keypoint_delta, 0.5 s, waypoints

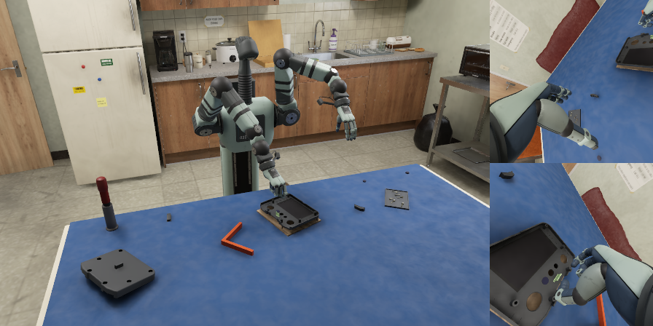R 110 755 1222, 0 100 0, 55 -1 -84, 18, tips 14 18 90, 14 60 92, 6 36 62, -8 34 55. L 403 579 1426, 0 100 0, -27 0 96, 81, tips 13 10 103, 18 -89 104, 3 -89 105, -11 -90 102. Base. Camera 1615, -1 44 90, 100 3 0

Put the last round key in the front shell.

R500500501503500494497500501t500500500m500500500r500500500 L500500500505500481494500519i496500500m502552459r502558461
